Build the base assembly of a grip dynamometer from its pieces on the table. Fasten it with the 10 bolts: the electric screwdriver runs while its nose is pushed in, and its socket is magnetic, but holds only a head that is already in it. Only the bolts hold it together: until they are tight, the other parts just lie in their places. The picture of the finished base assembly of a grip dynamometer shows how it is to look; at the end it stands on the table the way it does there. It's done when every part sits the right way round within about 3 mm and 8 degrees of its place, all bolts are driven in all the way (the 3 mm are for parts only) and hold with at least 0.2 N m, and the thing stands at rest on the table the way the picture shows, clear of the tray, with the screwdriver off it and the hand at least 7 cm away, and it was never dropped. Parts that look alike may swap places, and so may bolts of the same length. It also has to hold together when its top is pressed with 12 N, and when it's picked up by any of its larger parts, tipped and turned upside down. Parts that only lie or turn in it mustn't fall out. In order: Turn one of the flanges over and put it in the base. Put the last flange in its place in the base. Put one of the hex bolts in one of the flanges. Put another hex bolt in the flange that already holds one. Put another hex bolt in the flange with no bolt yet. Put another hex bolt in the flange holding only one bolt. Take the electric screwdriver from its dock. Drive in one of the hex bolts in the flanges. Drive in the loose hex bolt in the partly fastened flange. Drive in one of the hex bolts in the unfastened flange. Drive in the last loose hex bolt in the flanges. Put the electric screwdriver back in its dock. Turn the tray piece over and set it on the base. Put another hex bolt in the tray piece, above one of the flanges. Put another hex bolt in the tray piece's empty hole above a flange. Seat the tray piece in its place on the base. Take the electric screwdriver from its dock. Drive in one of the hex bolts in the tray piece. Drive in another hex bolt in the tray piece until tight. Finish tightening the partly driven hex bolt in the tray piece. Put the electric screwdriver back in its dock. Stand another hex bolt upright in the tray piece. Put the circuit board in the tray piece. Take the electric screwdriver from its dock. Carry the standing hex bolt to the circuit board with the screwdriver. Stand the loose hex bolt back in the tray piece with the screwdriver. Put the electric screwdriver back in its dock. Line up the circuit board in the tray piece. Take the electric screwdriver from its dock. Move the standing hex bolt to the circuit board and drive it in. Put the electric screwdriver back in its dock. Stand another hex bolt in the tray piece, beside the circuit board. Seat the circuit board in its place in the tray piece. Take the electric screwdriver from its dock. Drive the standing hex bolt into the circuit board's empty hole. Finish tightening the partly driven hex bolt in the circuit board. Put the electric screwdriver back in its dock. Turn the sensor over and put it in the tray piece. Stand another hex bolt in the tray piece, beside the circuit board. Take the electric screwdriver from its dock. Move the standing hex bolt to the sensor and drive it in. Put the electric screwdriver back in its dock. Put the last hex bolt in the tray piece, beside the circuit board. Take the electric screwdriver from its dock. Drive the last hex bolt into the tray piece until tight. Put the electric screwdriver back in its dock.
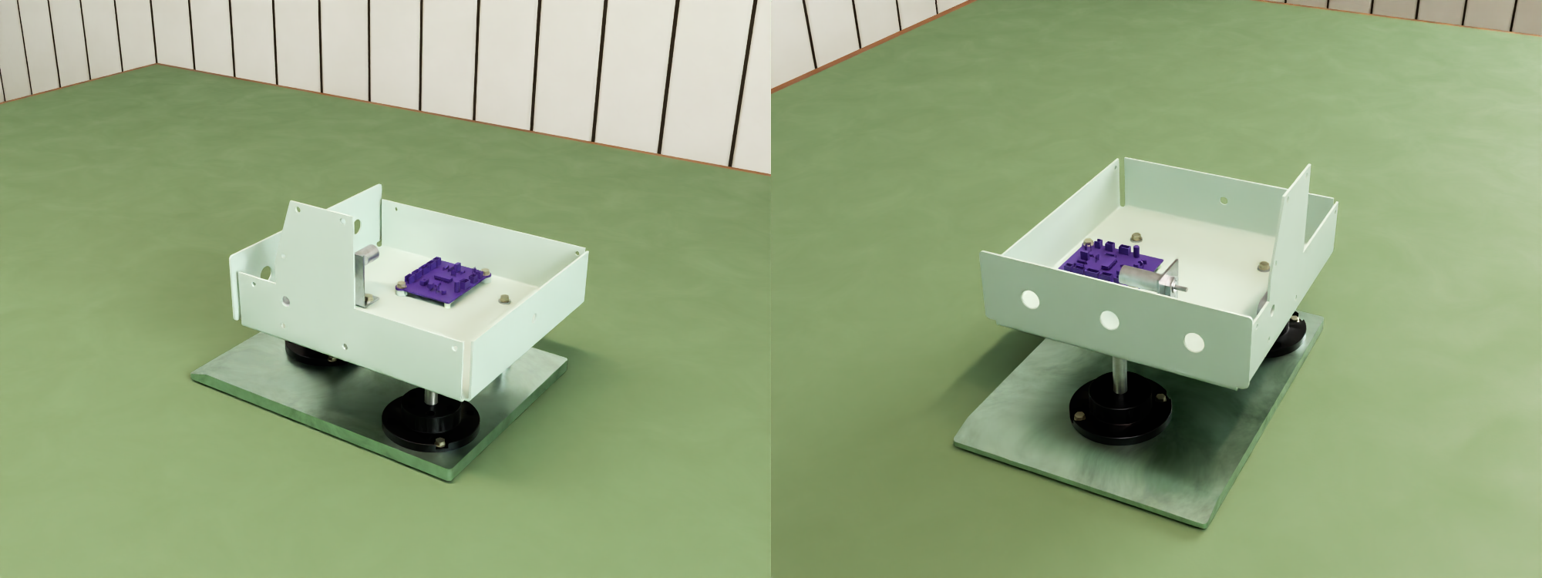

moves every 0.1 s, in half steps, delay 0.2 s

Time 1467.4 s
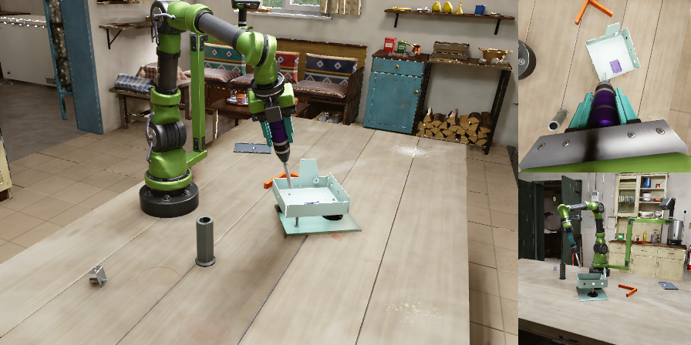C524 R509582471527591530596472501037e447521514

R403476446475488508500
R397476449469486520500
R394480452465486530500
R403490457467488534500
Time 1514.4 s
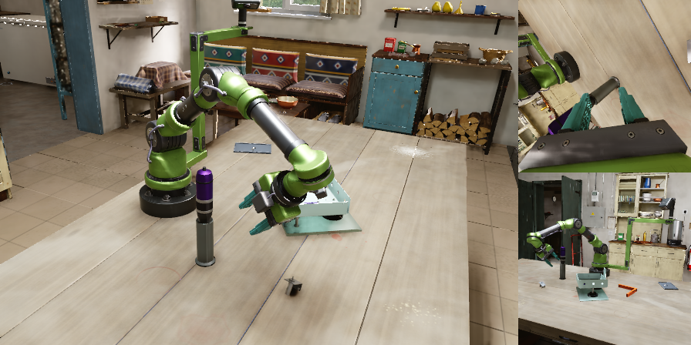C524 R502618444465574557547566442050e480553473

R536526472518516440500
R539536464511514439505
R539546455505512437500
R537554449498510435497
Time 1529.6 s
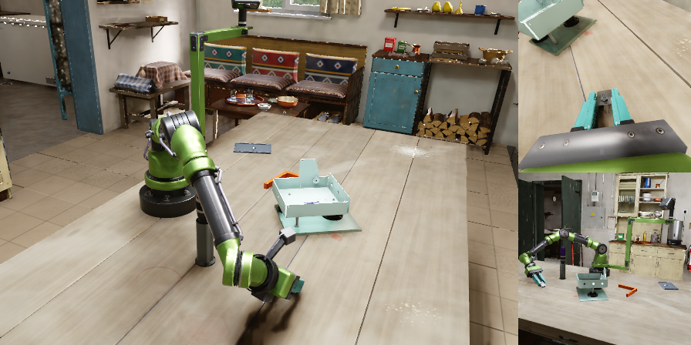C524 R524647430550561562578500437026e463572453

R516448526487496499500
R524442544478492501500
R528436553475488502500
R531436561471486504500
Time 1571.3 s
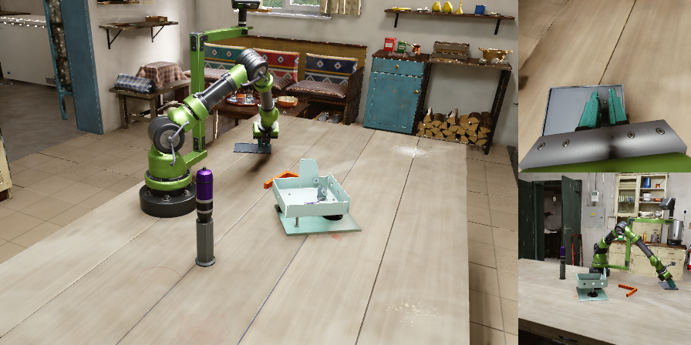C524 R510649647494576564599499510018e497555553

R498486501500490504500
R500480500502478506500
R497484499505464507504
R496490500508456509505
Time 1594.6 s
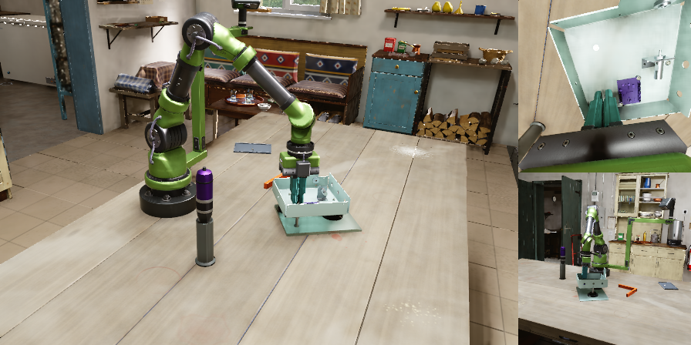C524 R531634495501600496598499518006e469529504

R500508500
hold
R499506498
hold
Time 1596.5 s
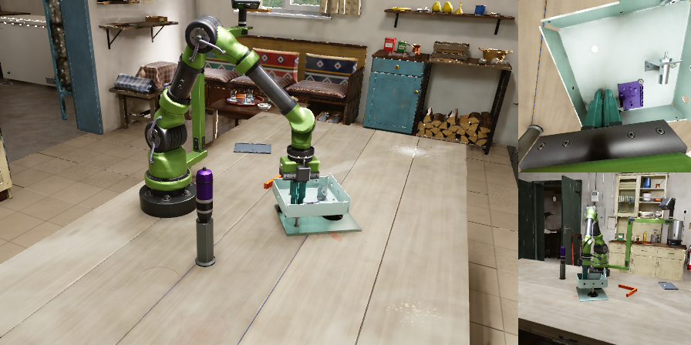C524 R531636495501600496598500518006e470529502

hold
R499502498
hold
R499500498497500499500
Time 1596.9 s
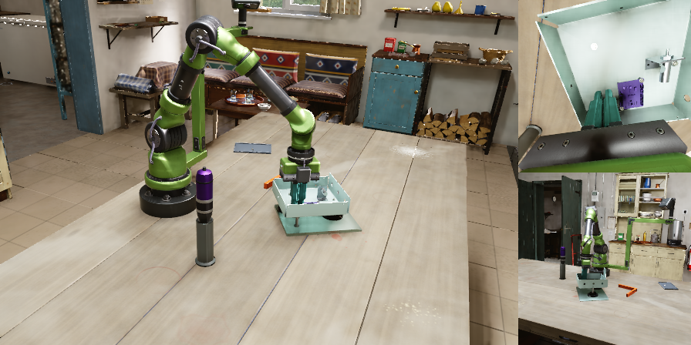C524 R531637494501600496598500518006e471530502

R499500498495500498500
R500502500493500499500
hold
R501500502496500500500
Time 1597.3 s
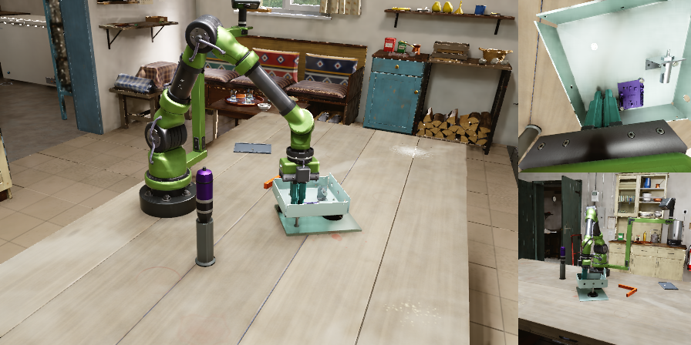C524 R531637494502600492598499518006e470529503

hold
hold
hold
hold
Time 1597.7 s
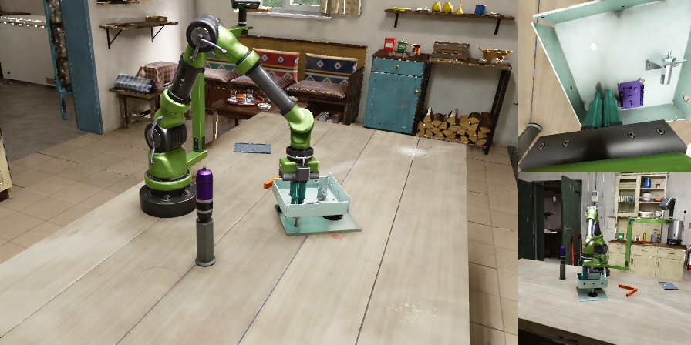C524 R531637495502600491598499518006e471529504

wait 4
R500502500498500501500
R500502500496500500500
R500502500493500499500
R500500500490500498514
R500500500492500497504
hold
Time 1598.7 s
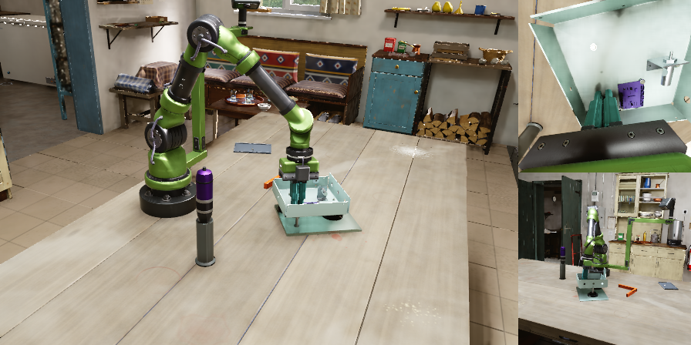C524 R531637495503599487598500518006e471529506

R500490500
R500476500501500502518
R502470499
R501474502
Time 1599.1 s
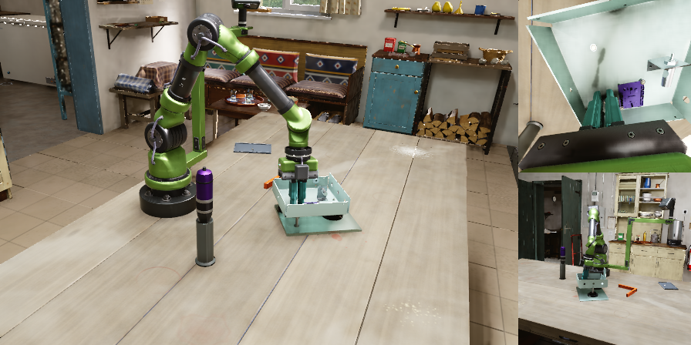C524 R531636495504599484598499518010e470528507

R501484502
hold
hold
hold
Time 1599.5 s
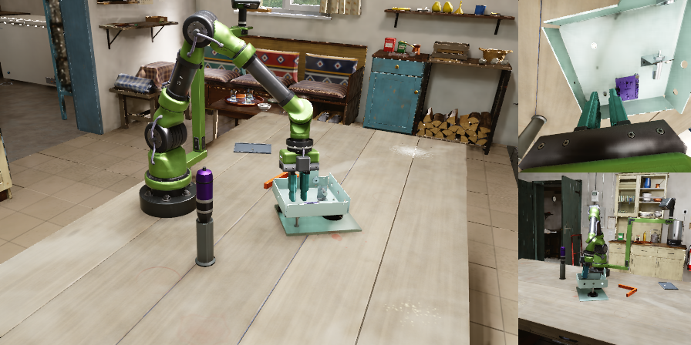C524 R531631495503599484598500518024e468527508

hold
hold
hold
hold
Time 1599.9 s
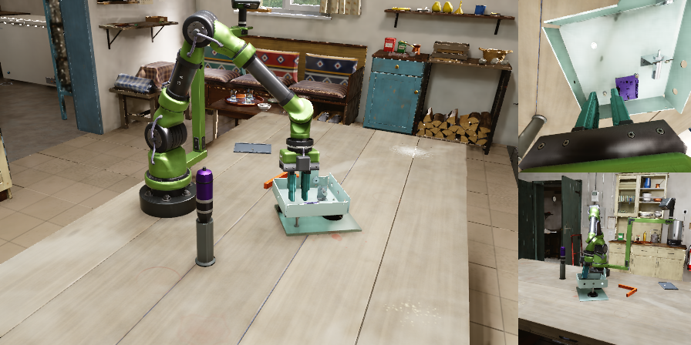C524 R531631495503599484598500518024e468527508

hold
hold
hold
hold
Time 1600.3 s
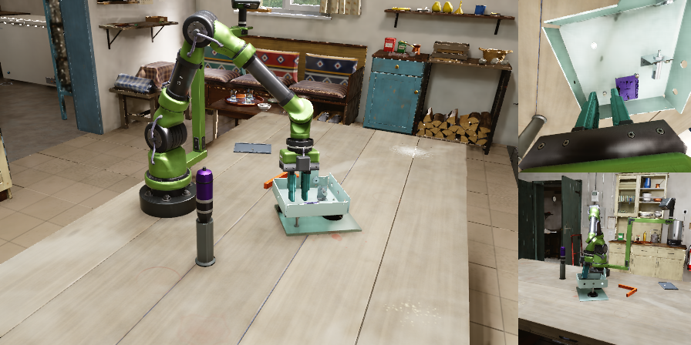C524 R531631495503599484598500518024e468527508

hold
hold
hold
hold
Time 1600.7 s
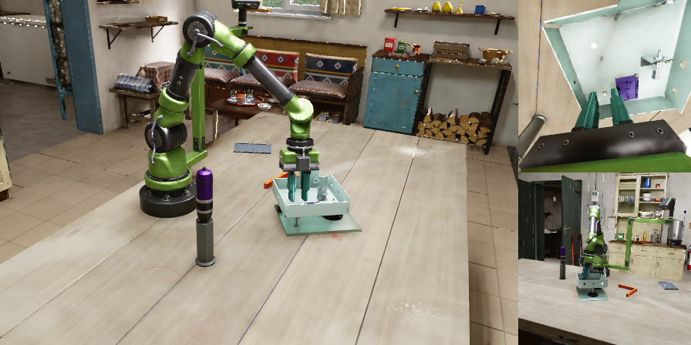C524 R531631495503599484598500518024e468527508

hold
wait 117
R498488501
R496470500500500500504
R491450493
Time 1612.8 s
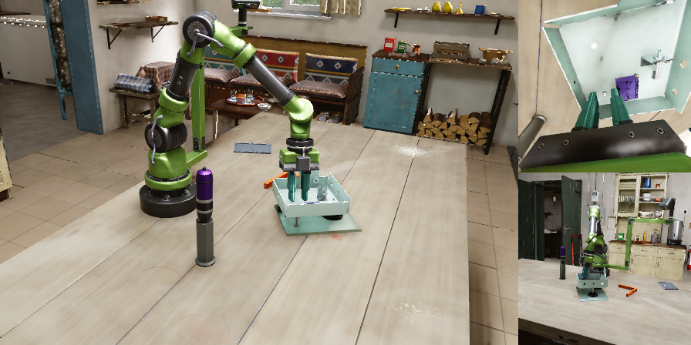C524 R531631495503599484598500518024e467527508

R479434481502500499508
R472422471
R468416466503500501506
R468412466
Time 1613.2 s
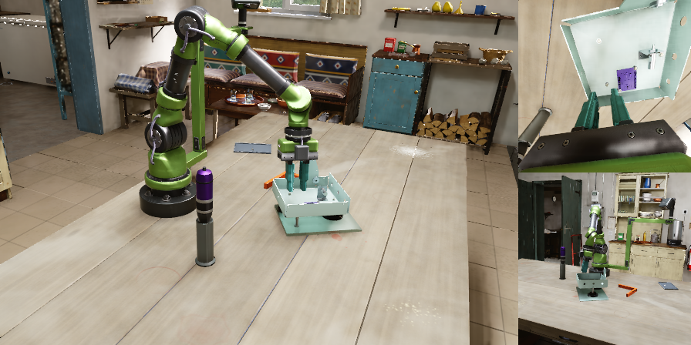C524 R527617491504599485598499518032e458523513

R470412465503500501505
R469414463503500501500
R464416461503500503506
R453426457503498503500
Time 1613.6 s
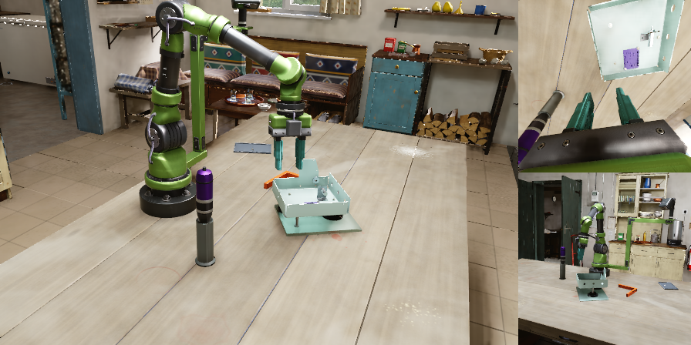C524 R521601485503599486598499518042e449521518

R442442451505498502508
R433462446505498502500
R426480445505500502505
R420494445505500502500
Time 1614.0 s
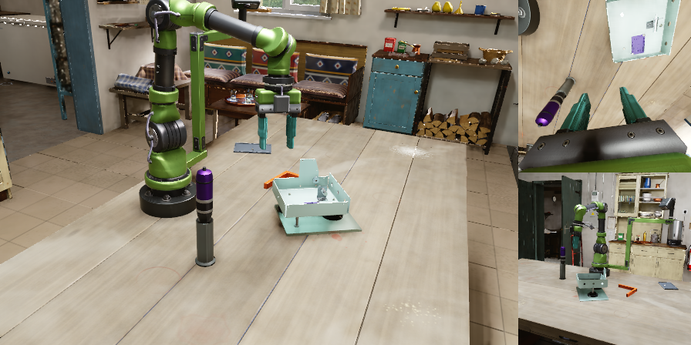C524 R510586475502599490598500519056e443521522

R417504444507498501500
R416512447507498501500
R413516450505498502500
R417516460505500502500
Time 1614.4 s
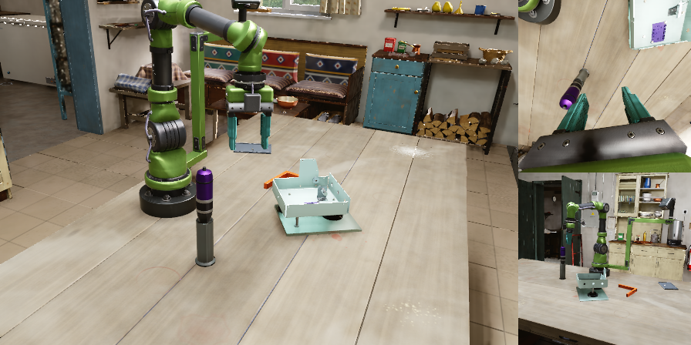C524 R493585463501600495598500520061e440521524

R425516467505500502504
R445518478
R470522487
R489518494501500502500
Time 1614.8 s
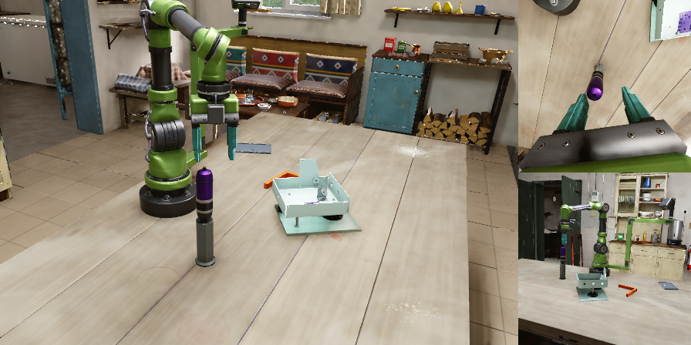C524 R476589455500600498598500520061e439521523

R497510497501500502497
hold
hold
R500500500500500500507
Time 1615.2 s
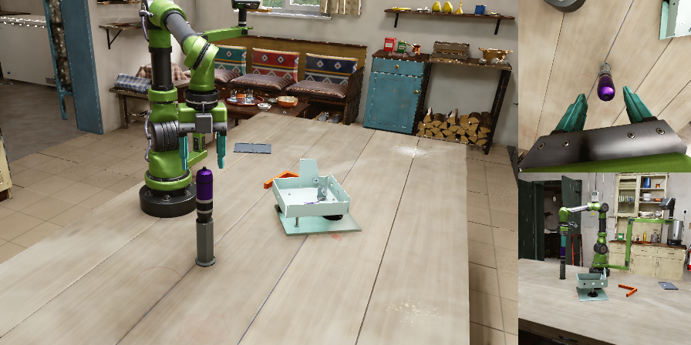C524 R474592454500600499598501520065e440521523

hold
hold
hold
hold
hold
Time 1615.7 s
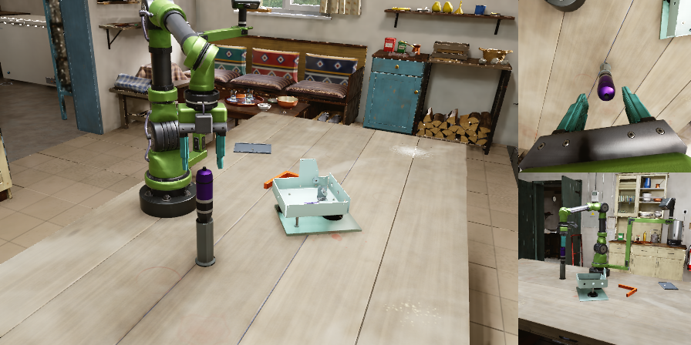C524 R474592454500600499598501520062e440521523

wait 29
R500500500500500500503
R503510501
R505526502500500500494
R505544502
R504556500500500500489
R502558499
R498558501500500500483
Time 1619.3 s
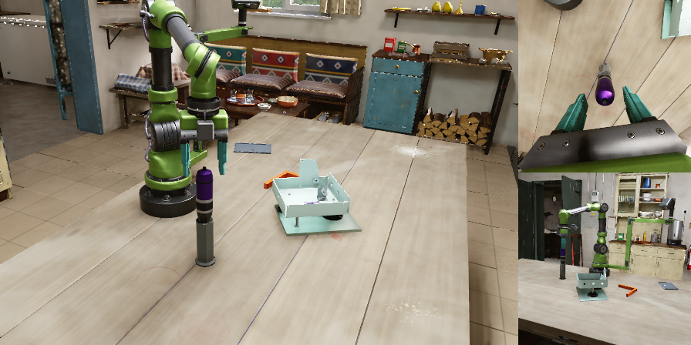C524 R475600454500600499598501521065e441521521

R496550502
R499538503
R500520500
hold
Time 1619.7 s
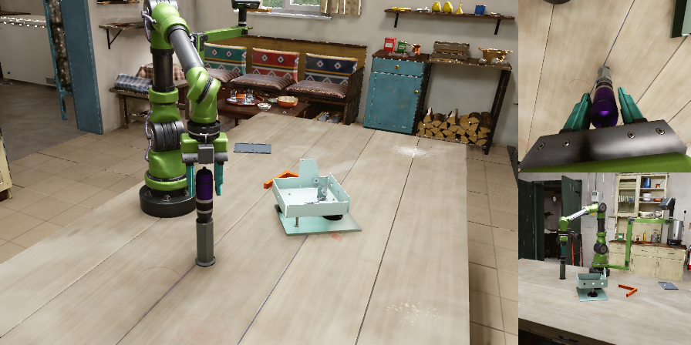C524 R475610454499600499598501521048e443521517

hold
R500500500500500500460
R500500500500500500460
R500500500500500500460
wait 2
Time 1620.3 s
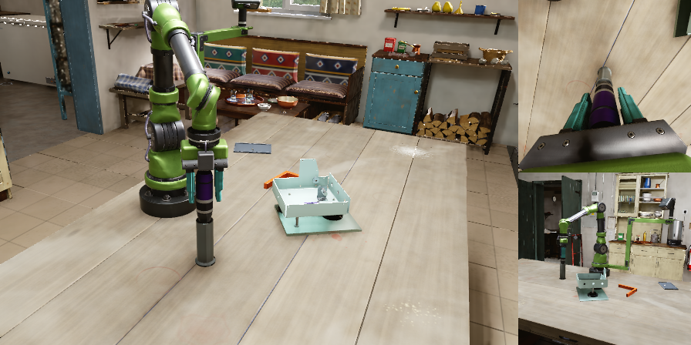C524 R475612454500600499598501520041e443521517

R503500501499500498490
R503500501499500498490
R503500501500500500490
hold
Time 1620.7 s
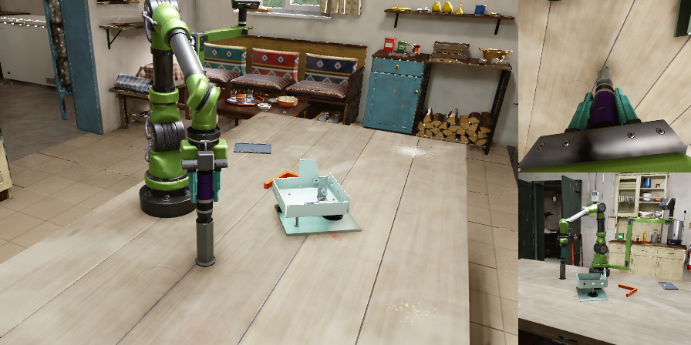C524 R475612454499600499598501520038e443521517

hold
R500500500501500497500
hold
hold
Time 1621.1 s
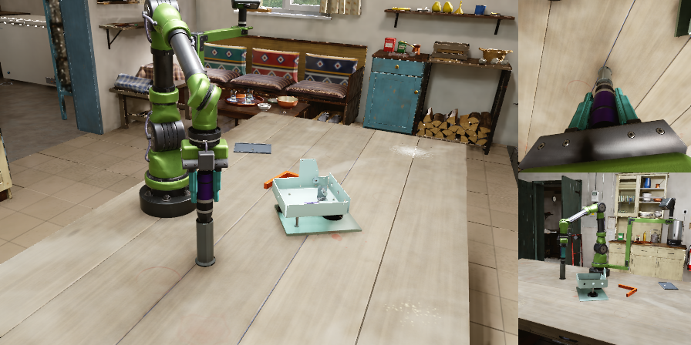C524 R475612454499600499598501520038e443521517

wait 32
R503496501
R503480501
R503456501
R501436497
R500422496
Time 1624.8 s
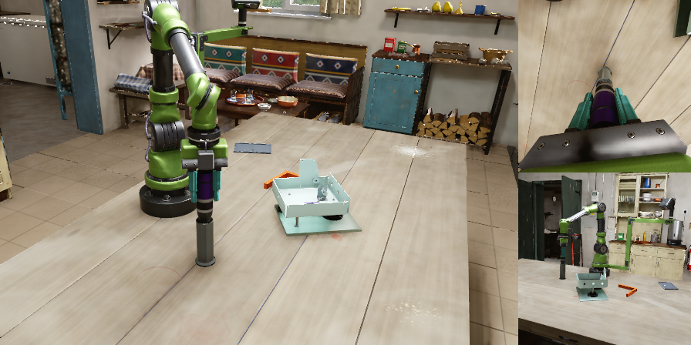C524 R475608454500600499598500520038e442521519

R498418496
R499418498
R503420501500504500500
R511424504500512500500
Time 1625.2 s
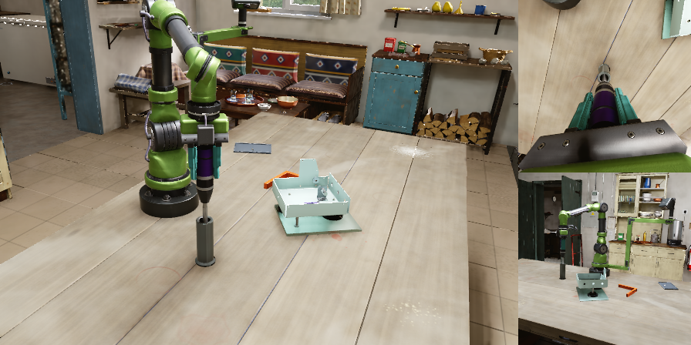C524 R475593454500600499598500520038e440521522

R529448516501532497500
R548476525500552496500
R556496528500562496500
R554504529503564497500
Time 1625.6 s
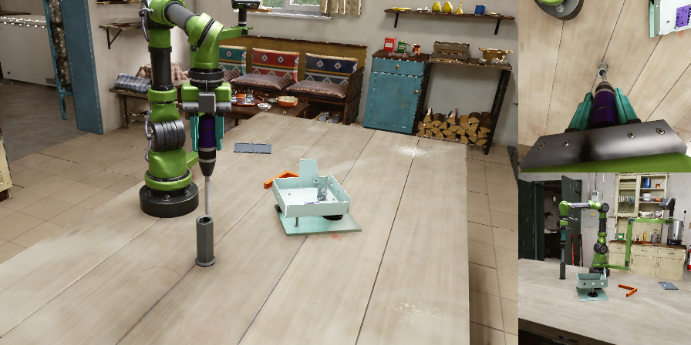C524 R480580457501600499600499498038e439521524

R555508531505564496500
R556506534505564496500
R553504538503564497500
R552504539505564496500
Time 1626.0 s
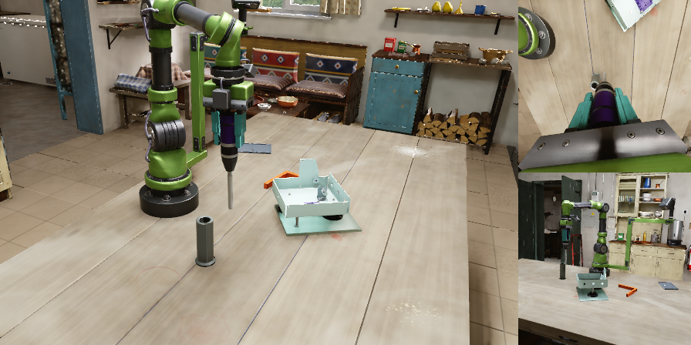C524 R491582462504600500591497458038e441521523

R552506539505564496500
R553506538505564496500
R552506539505564496500
R552504541507564495500
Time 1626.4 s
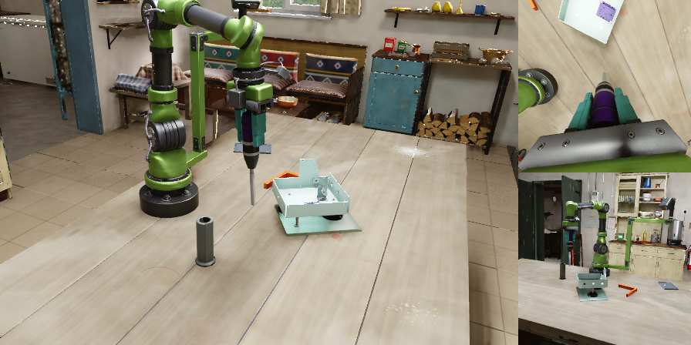C524 R503583472507600501557496418038e441521523

R551506541507564497500
R549506542509564496500
R548506545509564496500
R544506546509564496500
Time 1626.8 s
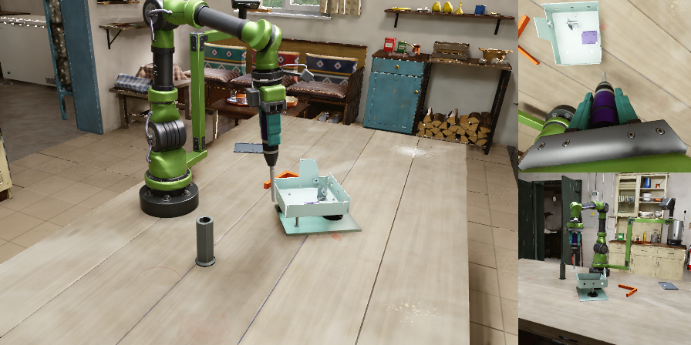C524 R513585479510599501520499402038e443521522

R541508543507558497500
R536514537508546499500
R526522524504528500500
R515524509
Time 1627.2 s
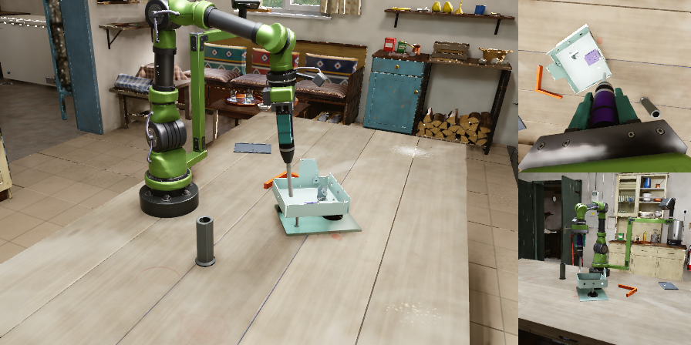C524 R522587489514599502477505403038e445521521

R505516502
hold
hold
hold
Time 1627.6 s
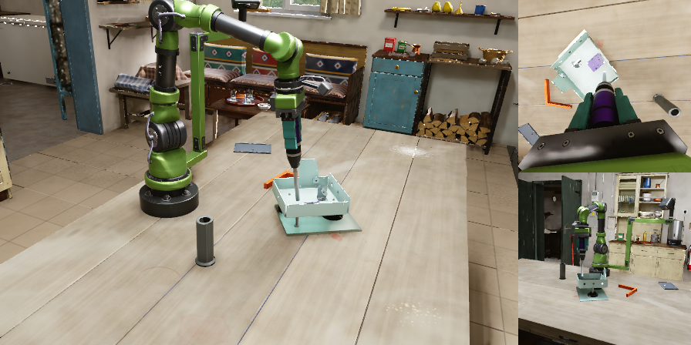C524 R525592491514599502469506405038e447521520

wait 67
R500504500
R499514498
R501518497
R501516497499500498500
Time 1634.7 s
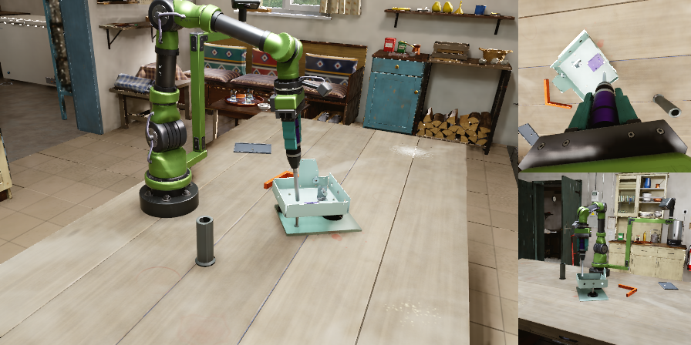C524 R525593491514599502469506405038e447521520

R500512500
R500508500
R500504500
R500502500
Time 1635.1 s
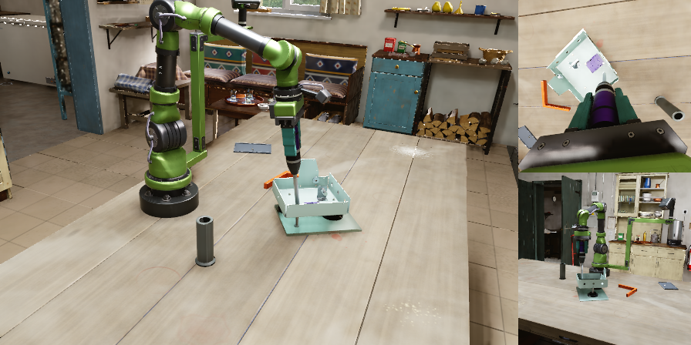C524 R525596491515599502469506405038e447521519

R500500500
R500500500
R500500500
R502500499
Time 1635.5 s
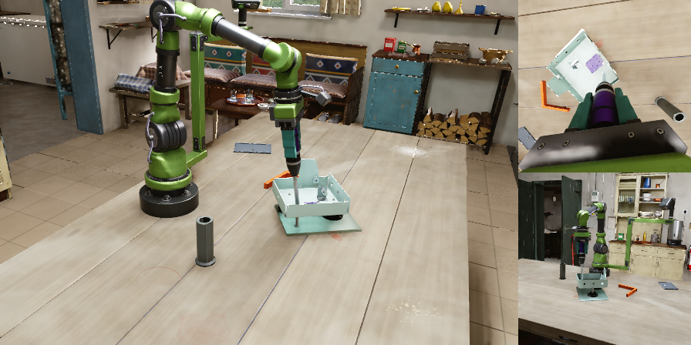C524 R525597491515599502469506405038e447521519

hold
R504498500
R507498501
R509498500499500503500
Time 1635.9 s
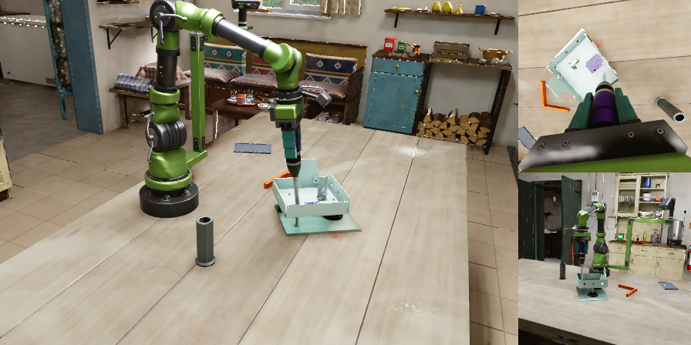C524 R525597490515599502469506405038e448521519

R512498502499500507500
R514498503500500509500
R514500503498500512500
R514500503498500512500
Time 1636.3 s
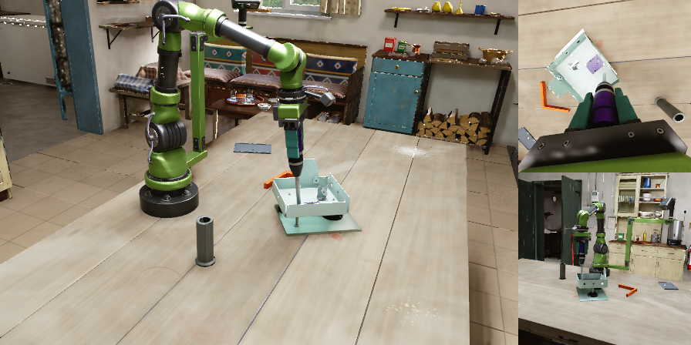C524 R528597491511599501469505405038e451522516

R516500502498500512500e527508473
R516502502498500512500
R511502500499502507500
R504502500499500503500
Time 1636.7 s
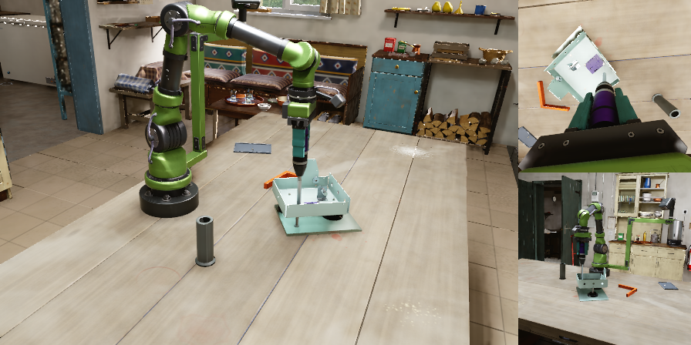C524 R531597491501600500468500405038e457523511

hold
R500502500
hold
hold
hold
